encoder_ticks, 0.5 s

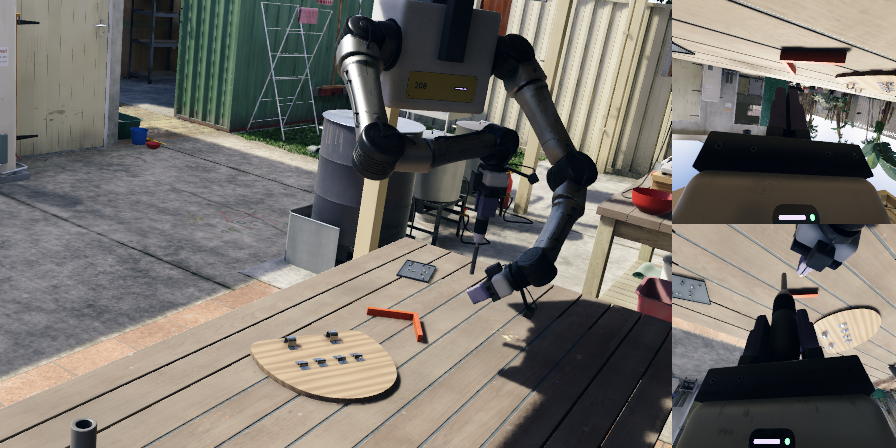R joints 55 14 -86 115 58 -99 22, 336 28 322, 0 0 -100, 96 -28 0, 31. L joints 44 16 -89 61 110 -66 -110, 381 15 113, -56 -52 -65, 68 -73 0, 2. Torso joints 570. Base. Camera 1803 -1072 801, -86 41 -30, 39 91 13
2678,2212,1074,3354,2704,921,2302,31,2552,2234,1032,2739,3299,1299,796,2,570,0,0,2048

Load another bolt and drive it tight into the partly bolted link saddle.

2692,2254,1077,3327,2715,958,2200,0,2552,2234,1032,2738,3299,1298,796,3,570,0,0,2048
